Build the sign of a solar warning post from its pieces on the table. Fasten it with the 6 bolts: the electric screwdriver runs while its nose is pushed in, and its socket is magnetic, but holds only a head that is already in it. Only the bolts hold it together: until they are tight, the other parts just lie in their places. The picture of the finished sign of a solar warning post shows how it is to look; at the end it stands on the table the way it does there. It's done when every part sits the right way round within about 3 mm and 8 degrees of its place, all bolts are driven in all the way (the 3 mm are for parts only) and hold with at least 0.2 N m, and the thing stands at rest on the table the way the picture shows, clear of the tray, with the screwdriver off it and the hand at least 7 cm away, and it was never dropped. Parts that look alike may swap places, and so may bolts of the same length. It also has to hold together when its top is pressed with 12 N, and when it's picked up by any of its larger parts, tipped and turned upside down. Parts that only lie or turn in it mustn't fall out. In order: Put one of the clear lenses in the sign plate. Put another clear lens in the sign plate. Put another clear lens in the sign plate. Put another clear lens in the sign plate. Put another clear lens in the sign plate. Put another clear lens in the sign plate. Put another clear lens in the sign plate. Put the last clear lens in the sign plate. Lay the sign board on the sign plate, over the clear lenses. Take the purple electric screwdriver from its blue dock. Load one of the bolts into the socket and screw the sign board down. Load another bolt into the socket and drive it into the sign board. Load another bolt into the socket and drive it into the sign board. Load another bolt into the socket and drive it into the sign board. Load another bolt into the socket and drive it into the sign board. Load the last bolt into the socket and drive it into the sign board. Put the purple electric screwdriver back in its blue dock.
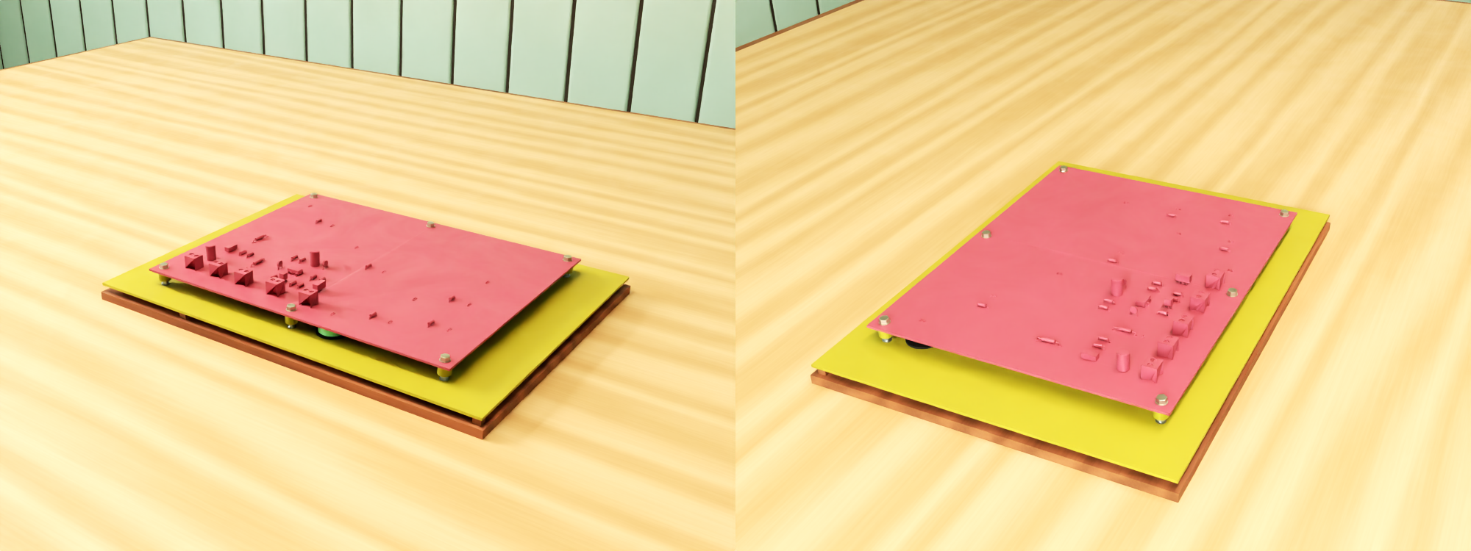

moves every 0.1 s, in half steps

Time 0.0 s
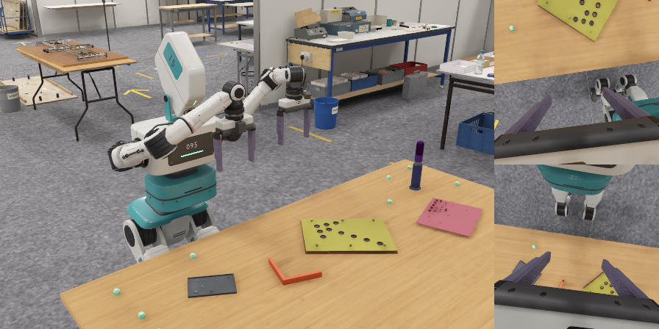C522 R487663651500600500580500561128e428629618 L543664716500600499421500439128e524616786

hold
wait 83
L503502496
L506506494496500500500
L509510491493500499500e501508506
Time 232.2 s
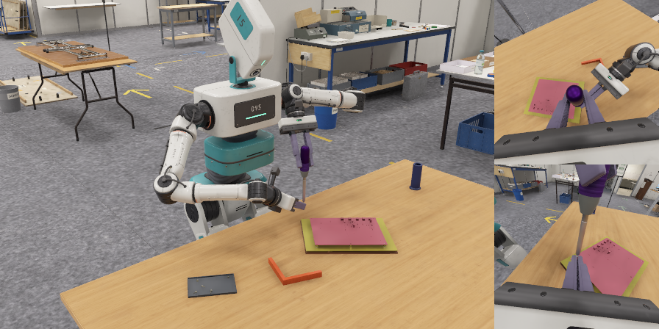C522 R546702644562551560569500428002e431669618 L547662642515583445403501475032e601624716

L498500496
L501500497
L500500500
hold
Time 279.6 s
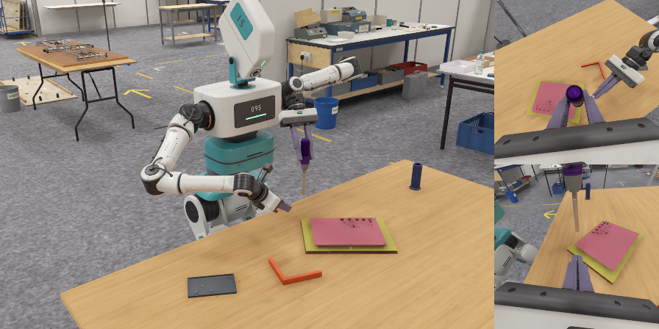C522 R534697634557559557562514423002e423660615 L548655642514582445403500476032e597595725

R558504548488484473500
R545516542494492485500
R532522530
R523520522499500498500
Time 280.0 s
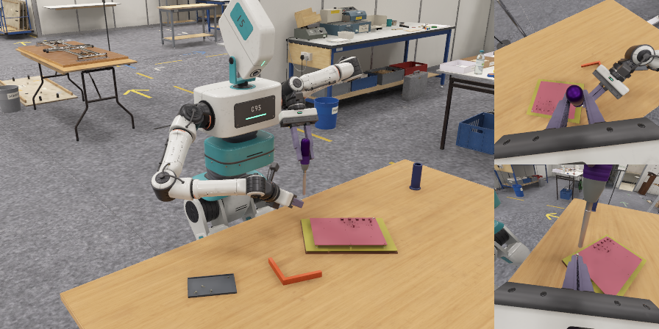C522 R545699643560555558570501428002e430666616 L548655642514582445403500476032e597595725

R513510511
hold
hold
hold
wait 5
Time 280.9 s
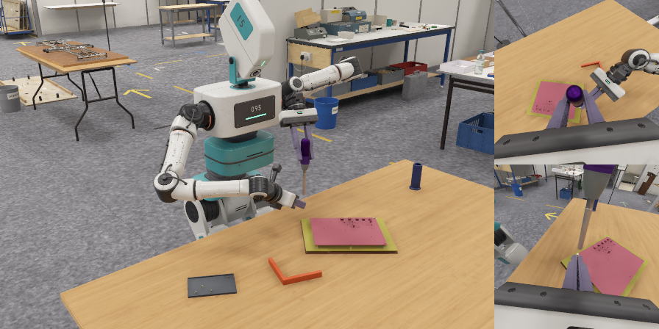C522 R546701645560555558569500428002e431667616 L548655642514582445403500476032e597595725

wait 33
L499500503
L499508503
L499516503
R500502500 L499522503
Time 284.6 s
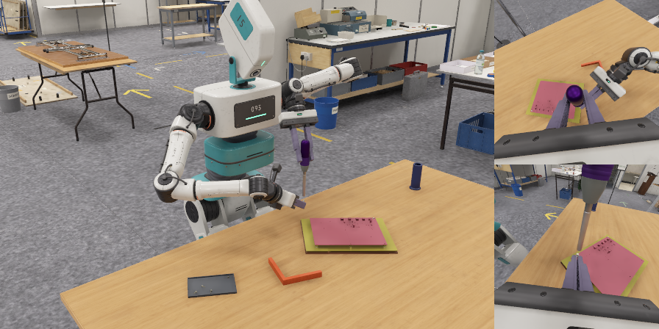C522 R546701645560555558569500428002e431667616 L547657642514582445403500476032e598595725

L501520502
L500514500
R500498500 L500508500
L498506501
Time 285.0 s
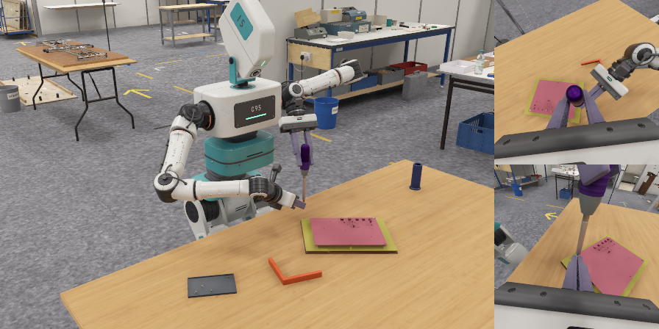C522 R546701644560555558569500428002e431667616 L548661642514582445403500476032e598597724

L498504501
L499502498
L502500499
L503500501
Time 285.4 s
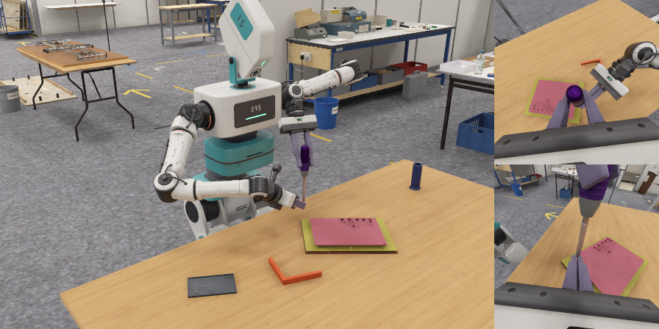C522 R546701644560555558569500428002e431667616 L548662642514582445403500476032e598597724

L502500504
L500500504
L497500504
L496502500
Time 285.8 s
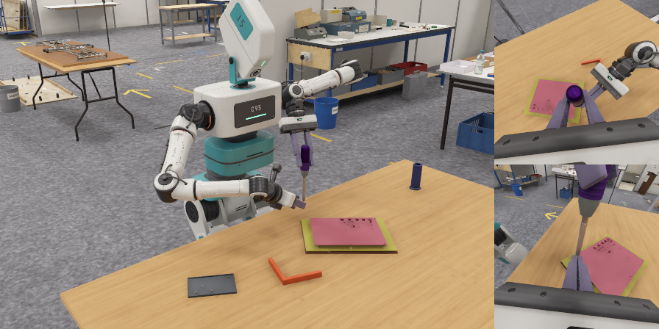C522 R546701645560555558569500428002e432667616 L548662643514582445403500476032e598597724

hold
R500498500 L498500496
hold
hold
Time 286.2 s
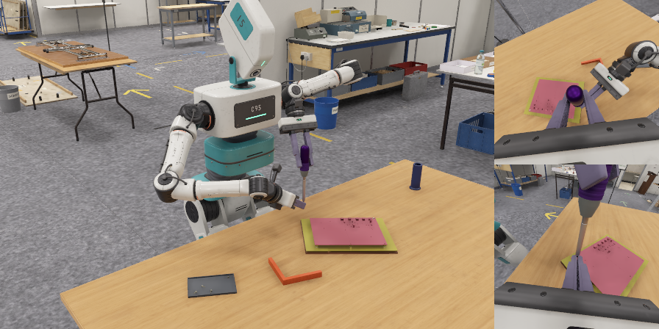C522 R546701644560555558569500428002e431667616 L547662642515583445403501476032e598597723

L501500502
hold
hold
hold
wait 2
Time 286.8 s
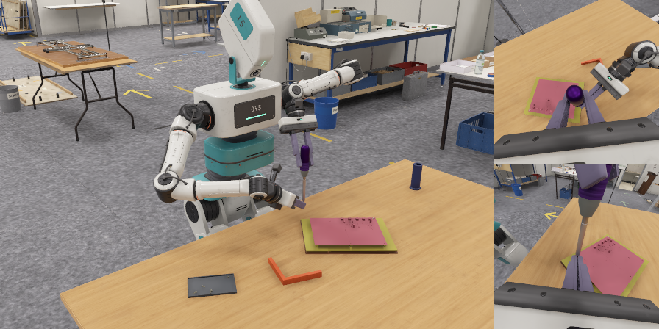C522 R546701645560555558569500428002e431667616 L548662642514582445403500476032e598597724

L500500500500492500500
L505498502500458500500
L508498502500426500500
L507498505500412500500
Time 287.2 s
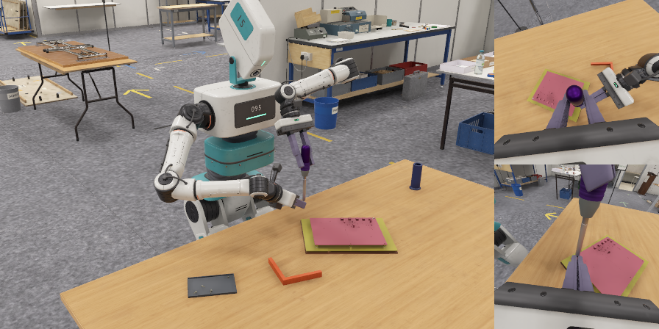C522 R546700645560555558569500428002e431667616 L549662643530583452415500447032e590594716

L506498508500410500500e413476431
L506498508497410499500
L505498509497416499500
L501498506500442500500
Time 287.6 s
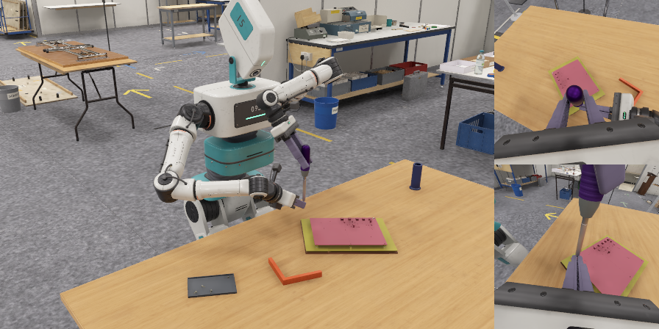C522 R546700645560555558569500428001e431667616 L550662645554582482468500405032e572591702

L499498503500478500500e472484495
L499498498498532501500e513468529
L496498493498580501500
L495498491500598500500e592508562
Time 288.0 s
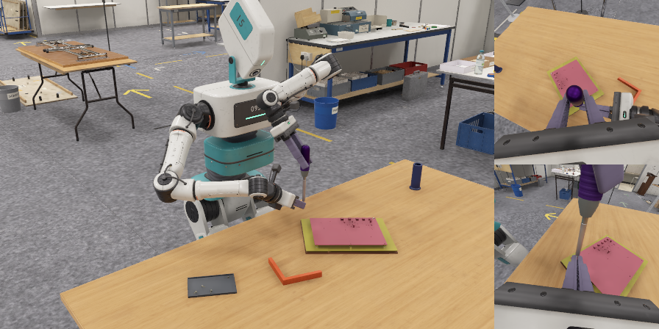C522 R546701644560554558569500428001e431667617 L550662644549582471450499413032e575587706

L493498490502598499500
L491498491502598499500
L491496496500588500500
L495496498500550500500
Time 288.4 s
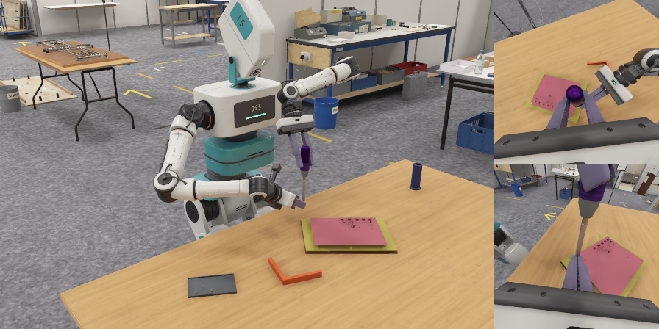C522 R546701645560555558569500428001e431666617 L548662643517582446405500469032e596595723

L497496499500516500500
hold
hold
hold
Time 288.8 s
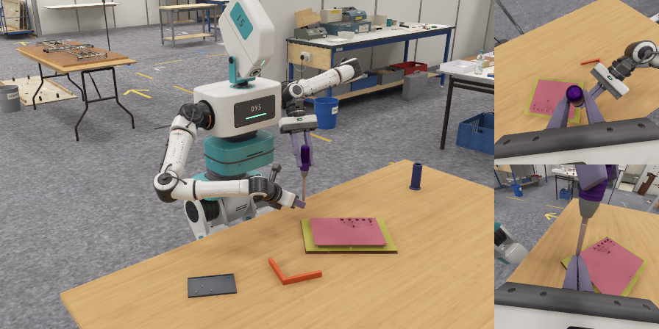C522 R546700645560555558569500428002e431666617 L548662642514582445403500476032e598596725

hold
hold
L500498500
R500502500498500501514 L500500500
R500502500500500500508 L500502500
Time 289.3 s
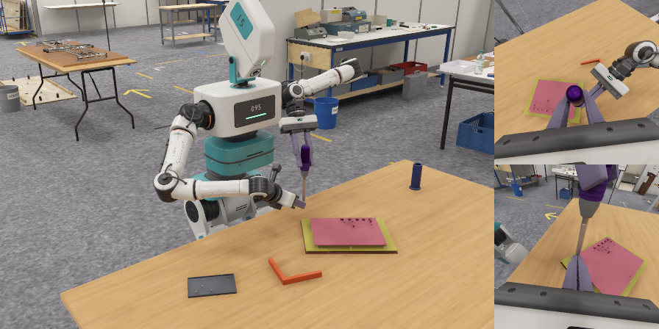C522 R546701644560555558569500428002e431666617 L548662642514582445403500476032e598596724

R501500502500500500500
R501500502
hold
hold
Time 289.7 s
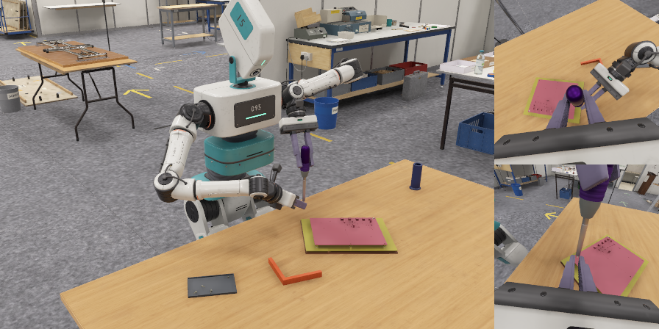C522 R546701645560555558569500428009e431666617 L548662642514582445403500476032e598596724

hold
hold
hold
hold
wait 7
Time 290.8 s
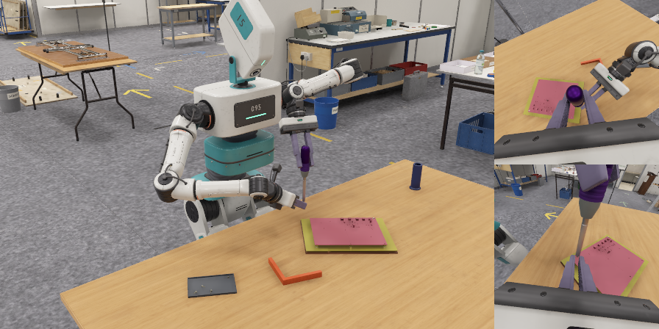C522 R546701645560555558569500428009e431666617 L548662642514582445403500476032e598596724

hold
hold
hold
hold
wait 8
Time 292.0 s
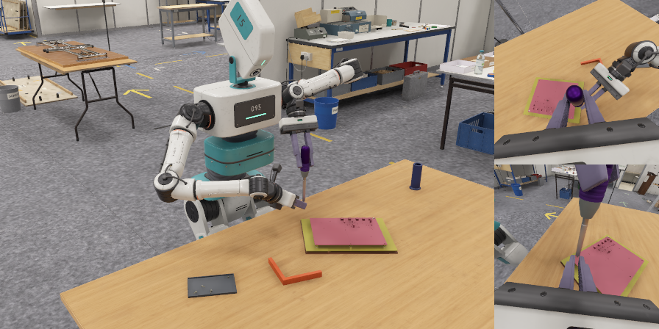C522 R546701645560555558569500428009e431666617 L548662642514582445403500476032e598596724

hold
hold
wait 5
L498492501
R497498499 L498484501
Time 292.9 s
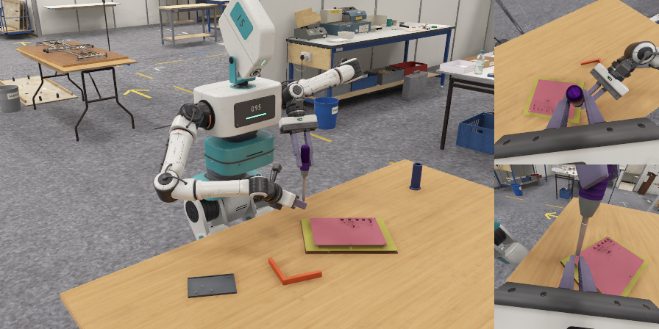C522 R546701645560555558569500428009e431666617 L548661642514582445403500476032e598596725

R487492489 L500478500
R475486475501502502500 L501478497
R461488462509514516500 L503492485
R451494451518528529500 L507512467
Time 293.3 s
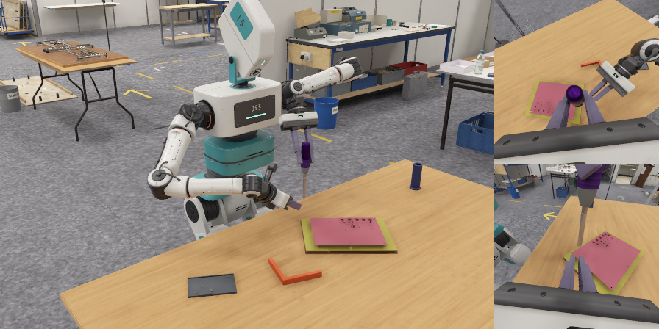C522 R539699638560557556563509423009e427663616 L548659640514582445403500476032e597595724

R451502447523536538500 L515530444500502500500
R456510451527540542500 L519542426500504500500
R458514455528542544500 L524548414499504498500
R456512456525542543500 L524554410497504499500
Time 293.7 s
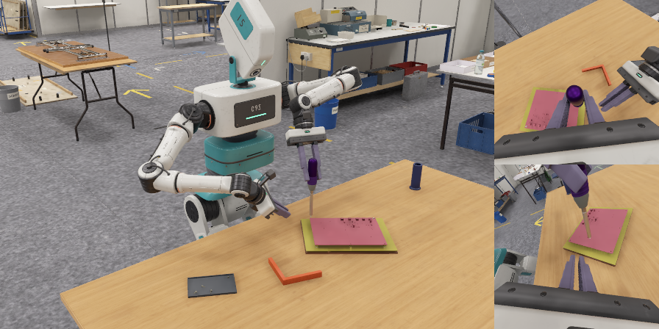C522 R529701627557566550528541413009e420657615 L553669623513583445402501478032e595602716

R454512457525544543500 L522556418498504501500
R456510456524548541500 L518556431498504501500
R456510456524548540500 L511550458
R454510457523548538500 L503542485497502499500e494518489
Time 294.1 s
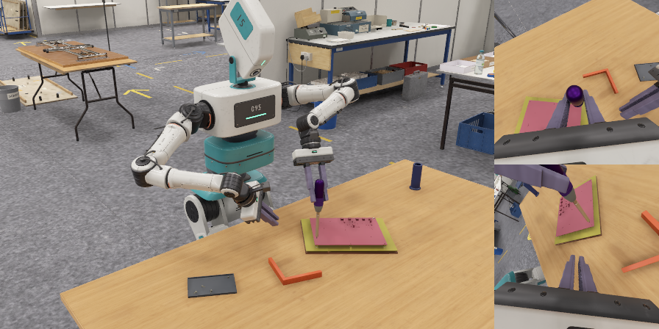C522 R519703617552574543481559421009e415652615 L556681610511582445402500480032e592612708

R453512455521550539500e481472499 L500526500
R455512454520552537500
R457510453519554535500
R455512454519554535500
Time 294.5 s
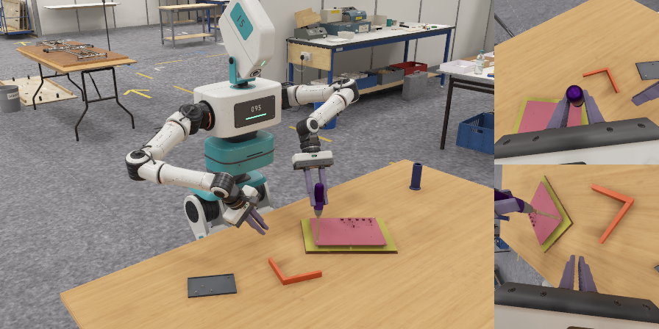C522 R509706607546582535437558448009e411646615 L556683611511582444402500481032e592612708

R456510456520554533500
R456512456517556532500
R454512457514558531500
R456512456513558529500
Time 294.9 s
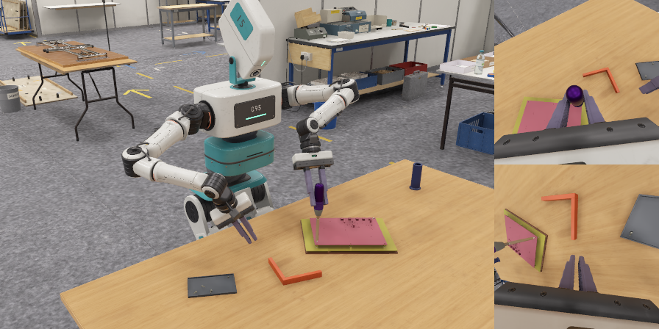C522 R498708597539588527411543490009e408644616 L556683611511582444402500481032e592612708

R458512455514558526500
R458512455514560526500
R457510453511562526500
R456508451509562525500
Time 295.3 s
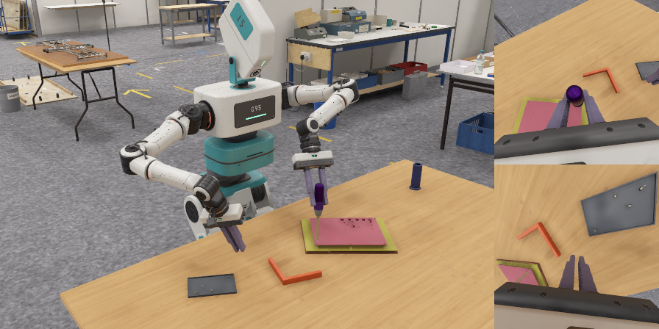C522 R489710587533593520410524536009e406642617 L556683611511582444402500481032e592612708

R454508452510562522500
R453510455509562520500
R453510455506562520500
R455508454505564518500
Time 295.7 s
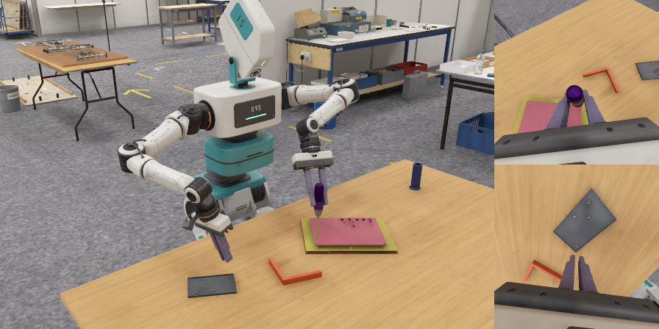C522 R479712576525596511435508576009e405641617 L556683611511582444402500481032e592612708

R456510456504564516500
R455510458504564516500
R455510458503564514500
R459510458500560513500
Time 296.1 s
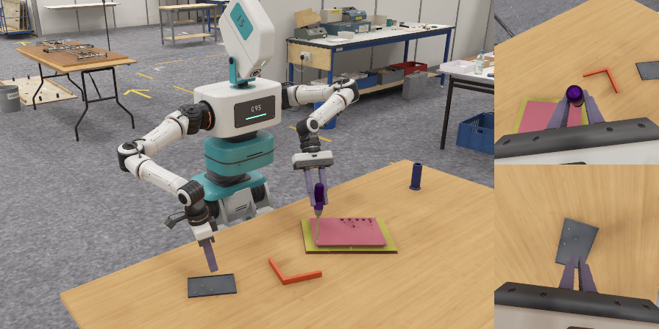C522 R469715567518598503479501598009e404640618 L556683611511582444402500481032e592612708

R469514467501546511500
R481518481501528506500
R491514491500514504500
R496506497
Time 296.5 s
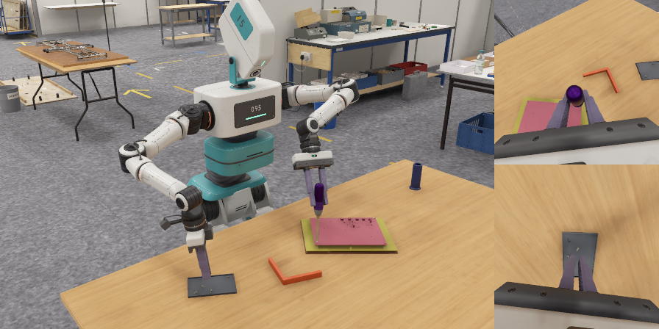C522 R465718563514599501499499600009e405641617 L556683611511582444402500481032e592612708

hold
hold
hold
hold
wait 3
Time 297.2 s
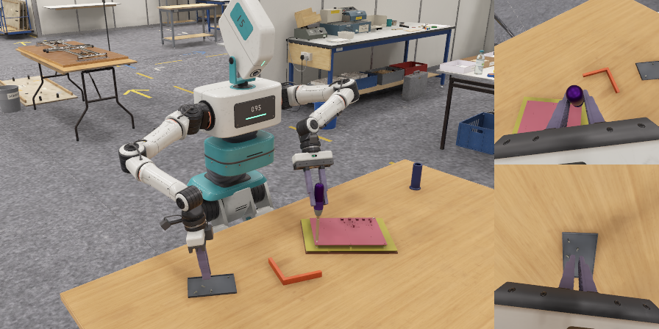C522 R465718563513599501498500600009e405641617 L556683611511582444402500481032e592612708

hold
hold
hold
hold
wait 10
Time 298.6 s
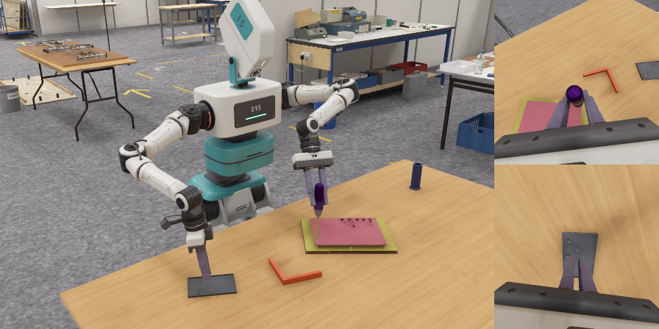C522 R465718563513599501498500600009e405641617 L556683611511582444402500481032e592612708

hold
R500502500
R500512500e505496497 L500502500
R503526501499500503500 L500506500
R503536501498500505500 L500506500
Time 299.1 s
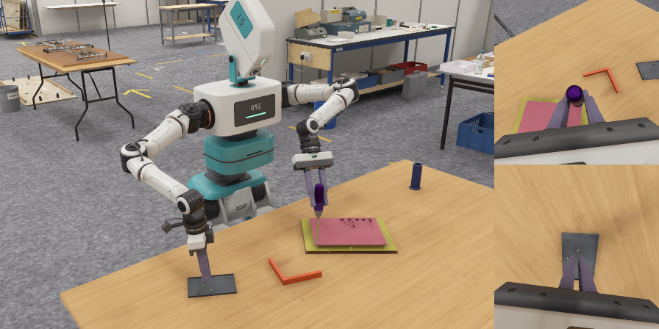C522 R466722563512599500498500600009e406641617 L556684610511582444402500481032e592612707

R500538500500500504500
R497528499 L500502500
R497518499
hold
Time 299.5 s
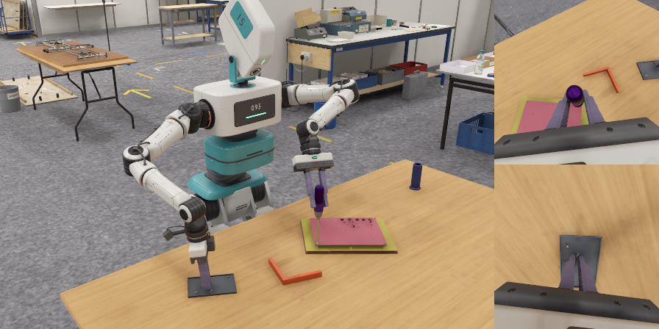C522 R465727563511599501498500600009e408643616 L556685610511582444402500481032e592613707

R500502500
L498500501
R500502500500500500491
L500502500
L500502500
hold
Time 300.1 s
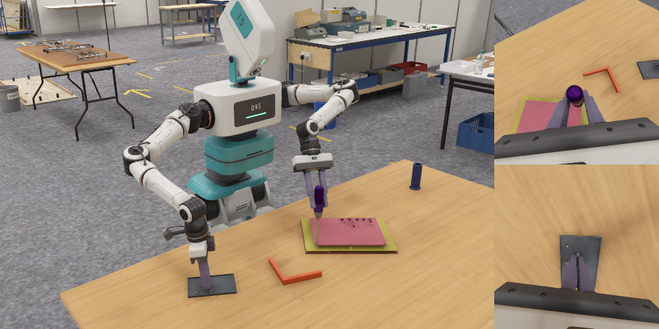C522 R465727563511599500498500600002e408643616 L556686610511582444402500481032e592613707

hold
hold
hold
hold
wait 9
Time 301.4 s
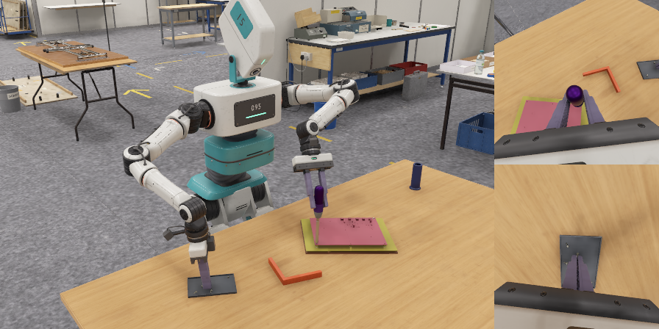C522 R465727563511599500498500600002e408643616 L556686611511582444402500481032e592613707

hold
hold
R500490500 L500500500
R501470502500498500500 L501502497
R510456510500484496500 L499502498500500500500
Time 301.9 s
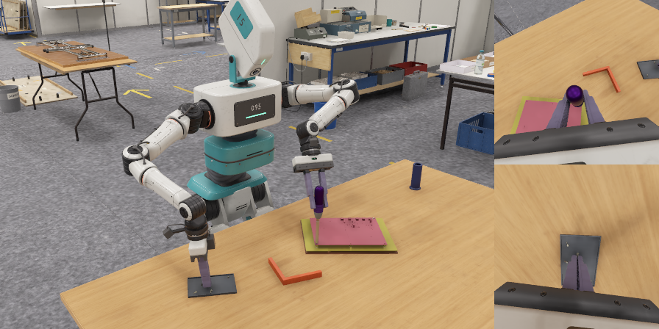C522 R465724563510599501498500600002e407642616 L556686610511582444402500481032e592613707

R526456523502464490500 L500500500
R536468533502448487500
R540480540500442484500
R541486542501440481500
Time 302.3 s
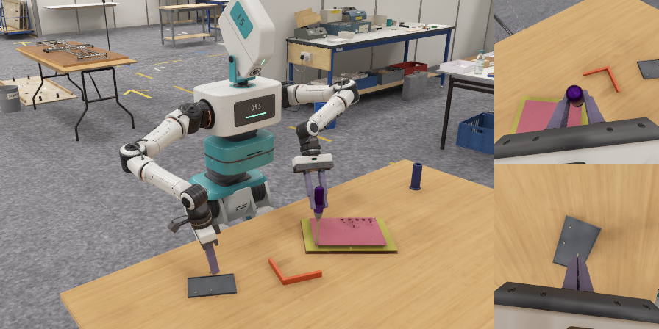C522 R472717570519598506463501593002e405641617 L556686610511582444402500481032e592613707

R541488542501438481500
R542490541499438480500
R541488539496440480500
R540486540495442478500
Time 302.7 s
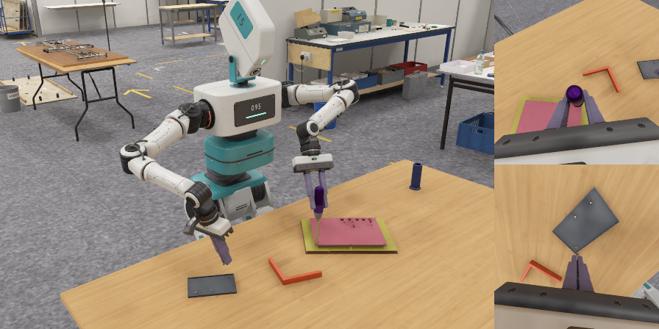C522 R481714579528595516425511565002e406642617 L556686610511582444402500481032e592613707

R539488543496442475500
R541488542492442472500
R539488538492442472500
R537488539491444471500
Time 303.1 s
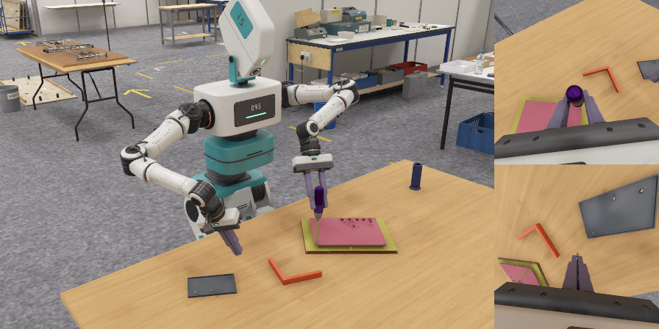C522 R490711588537589526408530525002e407643617 L556686610511582444402500481032e592613707

R538486541488446470500
R540486540486446469500e501502497
R540486540487446466500
R540484540486448465500
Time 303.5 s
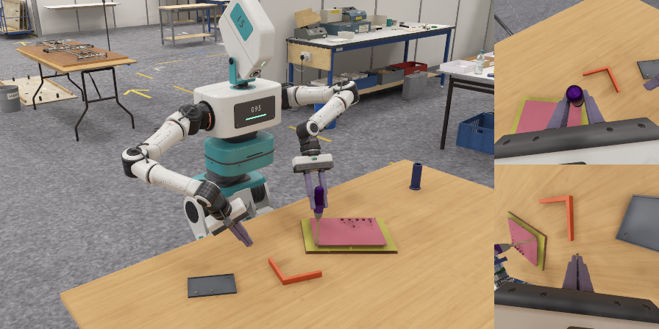C522 R498709597545582535417553483002e407645616 L556686610511582444402500481032e592614707

R541486542485450463500
R542486544483452464500
R542486541482452462500
R540488540481454460500
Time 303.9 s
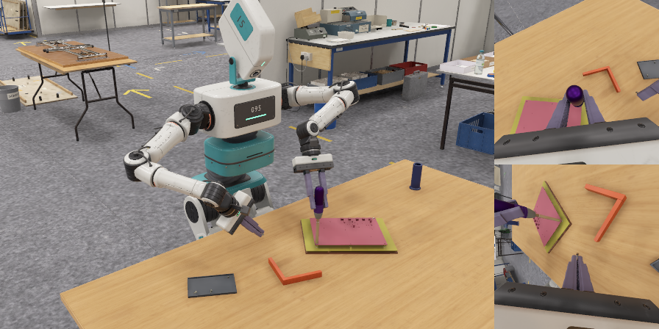C522 R508705606552574543448568448002e409648616 L556686610511582444402500481032e592614707

R539490538480456459500
R537490539477458458500
R538488541477458458500
R538486541476460456500 L500500500
